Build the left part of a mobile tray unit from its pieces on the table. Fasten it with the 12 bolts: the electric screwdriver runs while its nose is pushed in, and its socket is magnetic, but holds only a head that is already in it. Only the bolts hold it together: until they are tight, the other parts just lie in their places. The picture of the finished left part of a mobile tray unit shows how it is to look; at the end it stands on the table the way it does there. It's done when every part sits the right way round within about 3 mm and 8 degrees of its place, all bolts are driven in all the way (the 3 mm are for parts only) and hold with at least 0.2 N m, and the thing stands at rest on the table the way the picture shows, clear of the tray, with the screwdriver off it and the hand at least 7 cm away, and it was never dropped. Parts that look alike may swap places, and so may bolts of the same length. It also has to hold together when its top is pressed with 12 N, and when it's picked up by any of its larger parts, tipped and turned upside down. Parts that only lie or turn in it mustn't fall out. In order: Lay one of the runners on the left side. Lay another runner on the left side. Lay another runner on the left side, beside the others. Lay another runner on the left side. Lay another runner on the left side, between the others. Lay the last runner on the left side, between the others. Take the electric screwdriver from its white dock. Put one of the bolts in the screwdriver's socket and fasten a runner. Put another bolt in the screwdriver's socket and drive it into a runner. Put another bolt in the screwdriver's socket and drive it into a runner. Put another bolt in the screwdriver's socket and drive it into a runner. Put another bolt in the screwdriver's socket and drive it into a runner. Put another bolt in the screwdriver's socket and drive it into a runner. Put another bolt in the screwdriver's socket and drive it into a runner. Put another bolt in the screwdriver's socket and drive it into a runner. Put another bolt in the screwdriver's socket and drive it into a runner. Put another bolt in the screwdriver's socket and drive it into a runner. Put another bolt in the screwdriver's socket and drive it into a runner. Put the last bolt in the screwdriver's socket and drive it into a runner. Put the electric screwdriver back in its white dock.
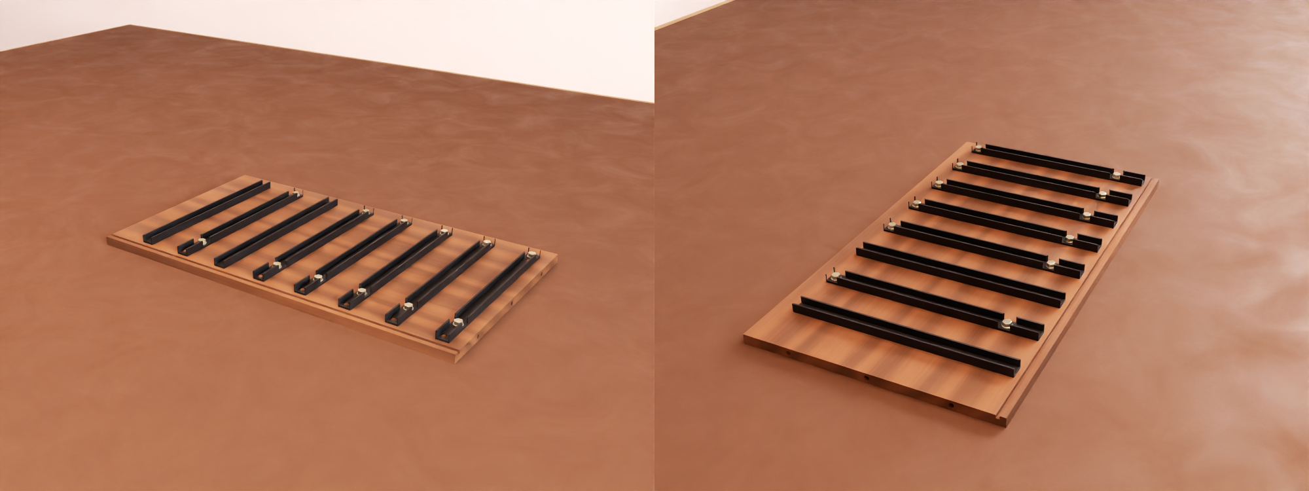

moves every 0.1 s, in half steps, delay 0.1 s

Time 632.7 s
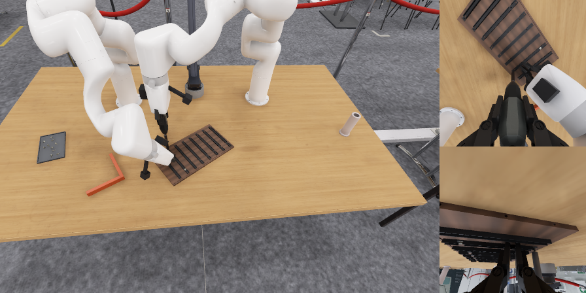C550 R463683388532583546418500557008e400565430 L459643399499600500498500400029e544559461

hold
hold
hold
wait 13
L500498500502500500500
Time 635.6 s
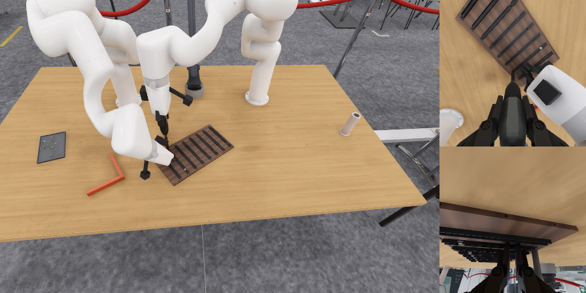C550 R463683388532583546418500557008e400565430 L459644399499600500498500400029e544559462

hold
hold
L506512503
hold
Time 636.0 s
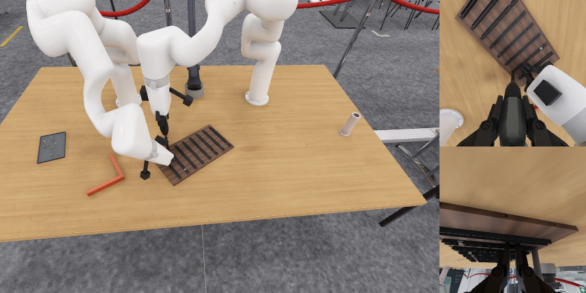C550 R463683388532583546418500557008e400565430 L459644399498600499498499400029e544559462

L504514503
hold
L504514503
hold
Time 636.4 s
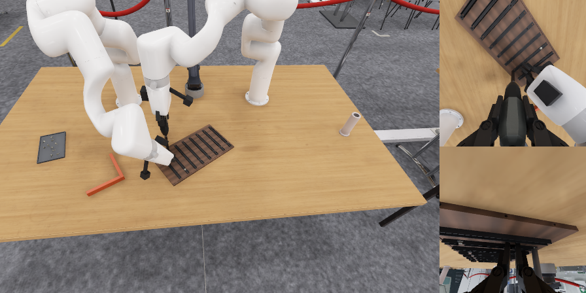C550 R463683388532583546418500557008e400565430 L459645399498600499498499400029e544559462

L504514503
hold
hold
L504514501
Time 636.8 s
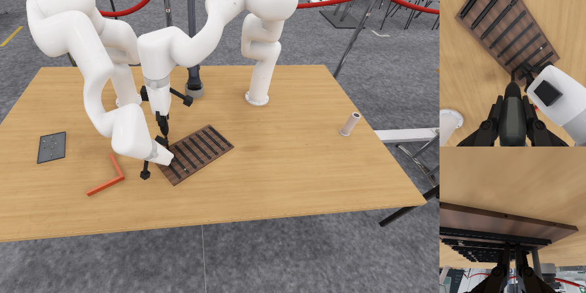C550 R463683388532583546418500557008e400565430 L459645399498600499498499400029e544559462

hold
hold
hold
hold
